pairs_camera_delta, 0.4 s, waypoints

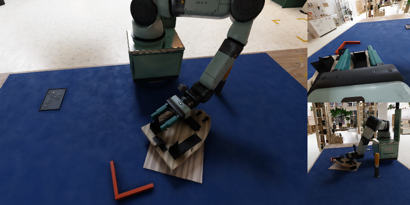R 19 74 633, -81 53 -24, -57 -63 52, 52. Camera 633, 2 -66 -75

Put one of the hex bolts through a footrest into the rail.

position x=-1 y=-9 z=-12 rotation rx=+0.2 ry=+0.3 rz=+0.0
